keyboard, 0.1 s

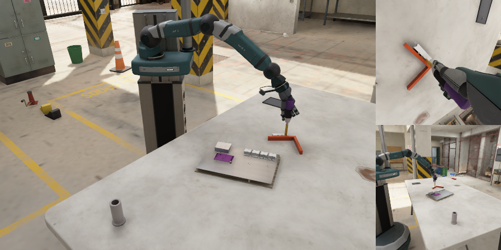R 462 672 1273, 31 51 -80, 48 65 60, 0, tips 72 92 78, 22 53 86, 5 43 73. Base. Camera 815, -2 48 88, 100 4 0

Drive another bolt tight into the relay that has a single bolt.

> s1
